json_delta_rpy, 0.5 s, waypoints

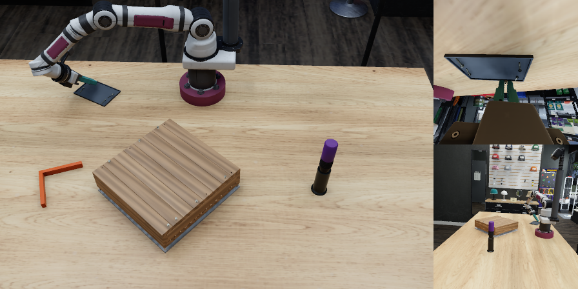R -3 -414 32, -57 40 -72, -56 -83 0, 6. Camera 1241 123 1080, -67 -4 -74, -5 100 -1

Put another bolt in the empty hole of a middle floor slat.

{"arm": {"position": {"x": 88.2, "y": 38.1, "z": 46.9}, "rotation": {"roll": 8.8, "pitch": -23.2, "yaw": 11.8}, "grip": 0.00}}
